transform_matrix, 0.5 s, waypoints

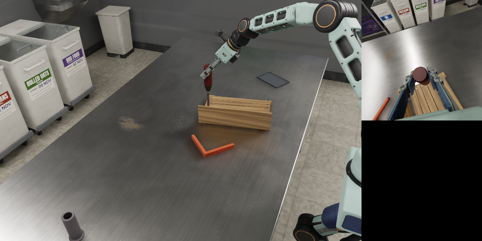R 704 -354 199, 63 1 -78, 1 -100 -1, 36. Base. Camera 194 787 859, 41 -69 -59, -88 -46 -6
matrix: 0.777 0.007 0.629 0.704 -0.001 -1.000 0.013 -0.354 0.629 -0.011 -0.777 0.199; gripper: 0.036
base: 0.000 0.000 0.000

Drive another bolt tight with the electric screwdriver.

matrix: 0.750 0.009 0.661 0.697 -0.048 -0.997 0.068 -0.367 0.660 -0.083 -0.747 0.200; gripper: 0.000
